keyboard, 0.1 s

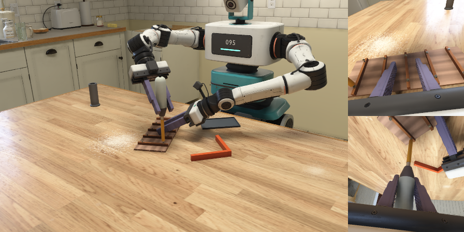R -45 367 1046, 33 70 -63, 89 0 46, 35. L -59 492 1183, -86 47 20, 22 0 97, 48. Base. Camera 1275, -1 35 94, 100 3 0

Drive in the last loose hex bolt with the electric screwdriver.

R> a2 r2 x35
